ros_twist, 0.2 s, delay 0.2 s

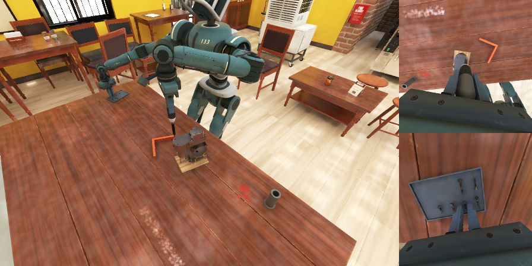R 518 -543 21, 0 0 -100, 95 32 0, 11. L 509 282 352, 1 0 -100, -34 -94 0, 30. Base. Camera 802 780 766, -48 -53 -70, -75 66 1

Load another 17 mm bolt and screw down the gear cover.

right_twist: {linear: {x: 0.000, y: -0.001, z: -0.020}, angular: {x: 0.00, y: 0.00, z: 0.00}}
right_gripper: {position: 0.011}
left_twist: {linear: {x: 0.000, y: 0.000, z: 0.000}, angular: {x: 0.00, y: 0.00, z: 0.00}}
left_gripper: {position: 0.000}
cmd_vel: {linear: {x: 0.000, y: 0.000}, angular: {z: 0.00}}
